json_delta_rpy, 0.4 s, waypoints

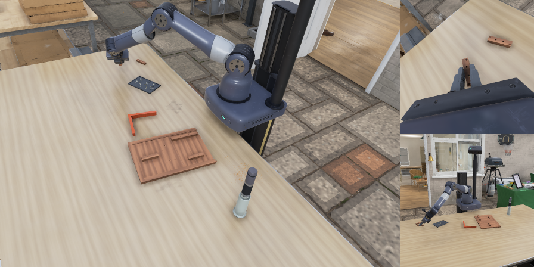R 380 -620 813, -32 -61 -73, -89 46 0, 14. Base. Camera 844 817 1641, -44 -59 -68, -84 54 8

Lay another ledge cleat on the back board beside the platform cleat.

{"arm": {"position": {"x": 24.6, "y": 61.9, "z": 31.2}, "rotation": {"roll": 14.9, "pitch": -8.1, "yaw": -4.4}, "grip": 0.00}, "base": {"forward": 0.1, "left": -0.1, "turn_left": 0.0}}
